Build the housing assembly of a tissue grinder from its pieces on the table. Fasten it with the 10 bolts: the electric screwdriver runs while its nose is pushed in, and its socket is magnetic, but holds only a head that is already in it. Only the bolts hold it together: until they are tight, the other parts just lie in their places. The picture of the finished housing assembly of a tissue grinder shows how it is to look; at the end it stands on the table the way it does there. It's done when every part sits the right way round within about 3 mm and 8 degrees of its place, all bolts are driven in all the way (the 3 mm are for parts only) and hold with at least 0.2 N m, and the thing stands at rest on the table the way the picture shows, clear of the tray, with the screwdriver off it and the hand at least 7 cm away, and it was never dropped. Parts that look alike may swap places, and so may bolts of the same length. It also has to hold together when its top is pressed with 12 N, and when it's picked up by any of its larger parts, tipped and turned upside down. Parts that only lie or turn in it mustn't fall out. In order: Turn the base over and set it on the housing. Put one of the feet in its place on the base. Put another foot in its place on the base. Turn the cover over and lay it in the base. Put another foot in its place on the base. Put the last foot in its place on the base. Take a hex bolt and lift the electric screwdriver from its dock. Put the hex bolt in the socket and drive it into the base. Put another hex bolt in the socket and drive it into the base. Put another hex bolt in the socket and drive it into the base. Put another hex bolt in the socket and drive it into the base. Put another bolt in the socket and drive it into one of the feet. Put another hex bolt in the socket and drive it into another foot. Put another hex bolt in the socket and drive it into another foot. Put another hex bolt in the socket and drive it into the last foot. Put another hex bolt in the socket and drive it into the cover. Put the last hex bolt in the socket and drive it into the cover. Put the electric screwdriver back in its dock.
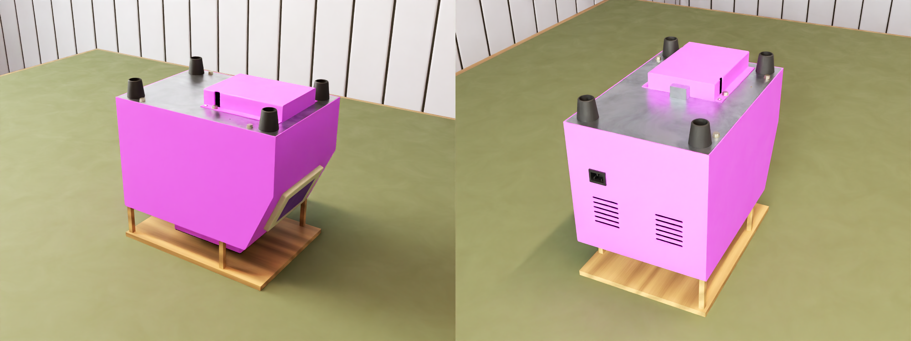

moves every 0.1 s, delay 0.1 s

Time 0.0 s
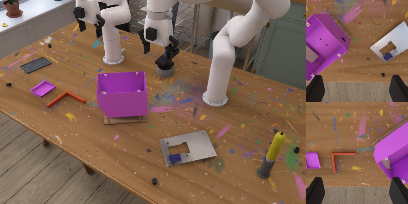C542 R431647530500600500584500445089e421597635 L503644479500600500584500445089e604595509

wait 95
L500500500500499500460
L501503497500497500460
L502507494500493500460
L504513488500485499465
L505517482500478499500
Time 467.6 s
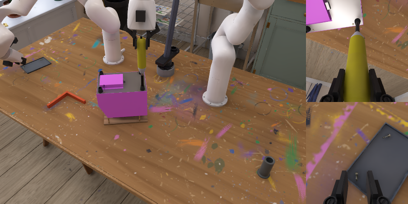C542 R313720584510577564599499486022e385618593 L488632480498596472600501494033e593592514

R502507508 L500503501
R501508508 L500502500
R501509507 L501501500
R501509505 L501501500
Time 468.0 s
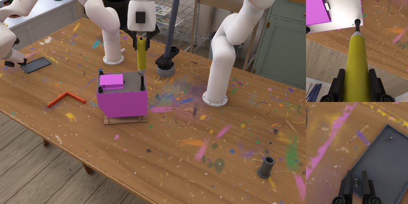C542 R313722587510576564599499486012e385618593 L488634480498596472600501494033e593592514

R500507504
R499505502 L500500500
R500504502 L500499500
R500503500 L500498500
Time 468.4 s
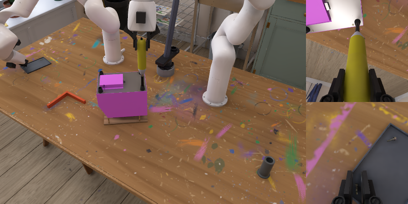C542 R313726589510577564599499486012e384618594 L488634480497596472600501494033e593592514

R500503500500500500488 L499497500
hold
L500498501
R501502501 L501500501
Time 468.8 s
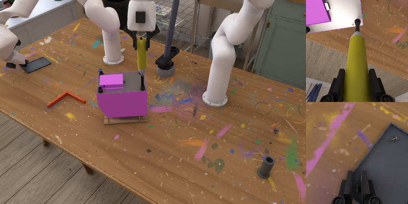C542 R313726589510576564599499486010e384619594 L488633480498596472600501494033e593592514

R503501501 L501501501
R505500503 L502501501
R506498505 L502501501
R508498508e504493507 L503500501
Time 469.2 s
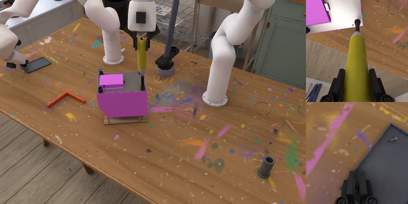C542 R314726589510577564599499486006e384618594 L488634480497596472600501494033e594592514

R507498509
R507500508 L503500501
R505501505
R503502503
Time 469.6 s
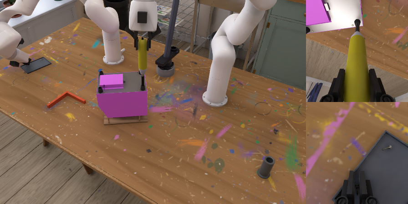C542 R317725592510577564599499486006e386615596 L489634480496596472600502494033e595592514

R502503502500500500514
R500502500500500500506
hold
hold
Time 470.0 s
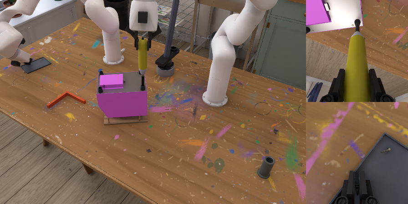C542 R317726593510577564599499486006e386615597 L489634480496596471600503494033e595592514

hold
hold
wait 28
R500501500
R500500499
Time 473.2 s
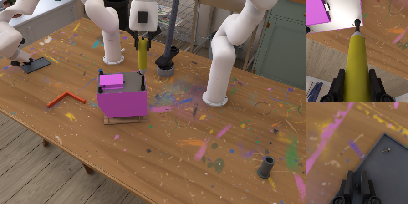C542 R317726593510576564599499486011e386615596 L489634480496596471600503494033e595592514

R500499498 L500501500
R499496496 L499501500
R499493494 L498502500
R498490494498500501500 L499505500
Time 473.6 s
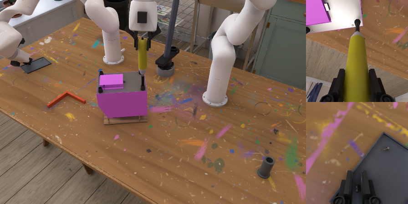C542 R317724592510577564599499486012e386615596 L489634480497596472600502494033e594592514

R499489495496500501503 L499507500
R499488497491500501503 L500508500
R500490496484499501503 L500508500
R499493497477499503503
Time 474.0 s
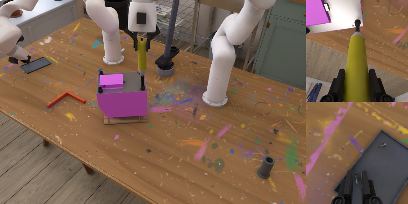C542 R317721590509582557599499486015e389612598 L488635480497596472600501494033e594592515

R499497498471499504495 L500507501
R501502498467499504500e521483533
R500504499467499504500 L501507500
R500504499471499504506 L501507500
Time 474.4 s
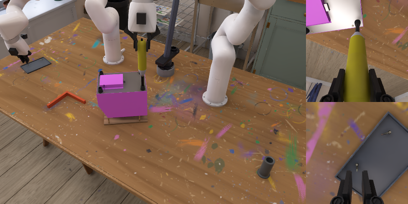C542 R317720589504598520599499488010e397604608 L488635480497596471600501494033e594592515

R499503498477499503500
R499502500484500502500
R499502500490500501500
R500501500495500501500
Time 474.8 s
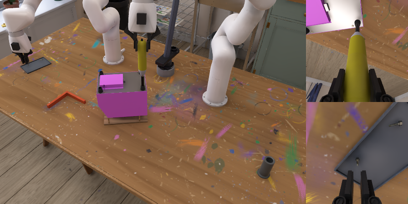C542 R317721588500600492599499490010e401602617 L488635480497596471600501494033e594592515

hold
R500500499 L500507500
L500507501
L501508501
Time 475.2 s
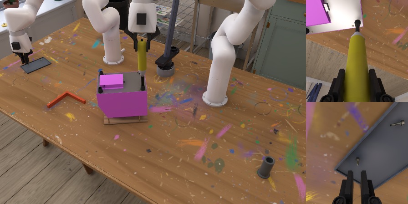C542 R317721589499599489599499489010e401602618 L488635480497596471600501494033e594592515

L501508501
L500508500
hold
L500508500
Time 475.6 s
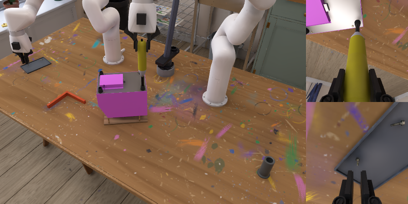C542 R317721589500599489599499489010e401602618 L488636480497596471600501494033e594592515

hold
hold
hold
L500508499
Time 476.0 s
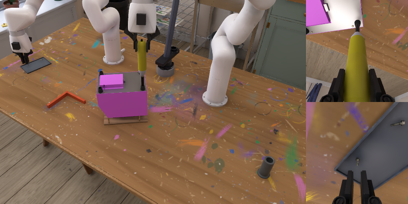C542 R317721589500599489599499489010e401602618 L488636480497596471600501494033e594592515

hold
hold
L501508500
hold
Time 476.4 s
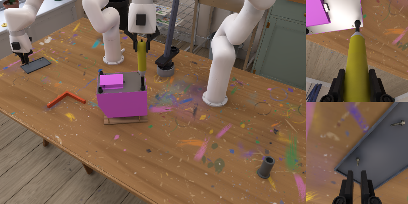C542 R317721589500599489599499489010e401602618 L488636480497596472600501494033e594592515

hold
hold
hold
hold
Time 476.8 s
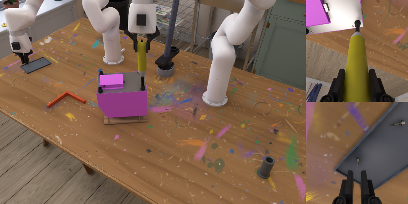C542 R317721589500599489599499489010e401602618 L488636480497596472600501494033e594592515

hold
hold
hold
hold
